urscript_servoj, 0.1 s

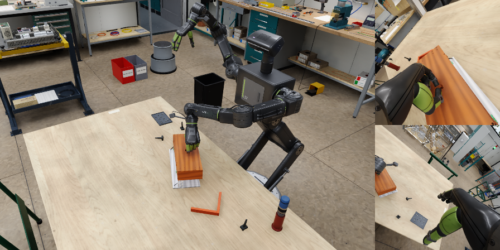R joints 24 123 22 101 122 -90 21, 309 -383 521, 0 0 -100, 100 0 0, 96, tips 15 -12 123, 21 106 124, 4 106 125, -13 107 122, -28 104 102. L joints 92 1 -105 75 70 -100 137, 528 12 117, 2 -5 -100, -47 -88 3, 0, tips 18 -37 107, 19 -53 109, 6 -45 63, -11 -43 56, -21 -42 51. Torso joints 374. Base. Camera 1194 1019 1103, -45 -69 -56, -84 54 2
servoj([0.4181, 2.1387, 0.3775, 1.7573, 2.1318, -1.5650, 0.3582]) # right
rq_move(0) # right
set_thumb([0.015, -0.012, 0.123]) # right
set_index([0.021, 0.106, 0.124]) # right
set_middle([0.004, 0.106, 0.125]) # right
set_ring([-0.013, 0.107, 0.122]) # right
set_little([-0.028, 0.104, 0.102]) # right
servoj([1.6125, 0.0157, -1.8241, 1.3098, 1.2198, -1.7526, 2.3851]) # left
rq_move(255) # left
set_thumb([0.018, -0.037, 0.107]) # left
set_index([0.019, -0.053, 0.109]) # left
set_middle([0.006, -0.045, 0.063]) # left
set_ring([-0.011, -0.043, 0.056]) # left
set_little([-0.021, -0.042, 0.051]) # left
set_torso([0.374])
set_base([0.000, 0.000, 0.0000])

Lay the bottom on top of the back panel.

servoj([1.6082, 0.0087, -1.8241, 1.3079, 1.2203, -1.7531, 2.3892]) # left
set_thumb([0.022, -0.062, 0.088]) # left
set_index([0.024, -0.031, 0.090]) # left
